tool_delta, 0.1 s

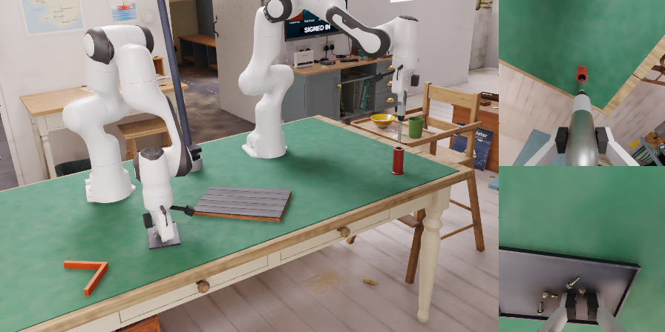R -314 782 1358, 0 100 0, 36 0 -93, 12. L 542 490 1792, 0 100 0, 49 0 87, 30. Camera 797, -2 38 92, 100 5 0

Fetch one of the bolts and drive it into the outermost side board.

R500500500500500500490 L500500499500500500470
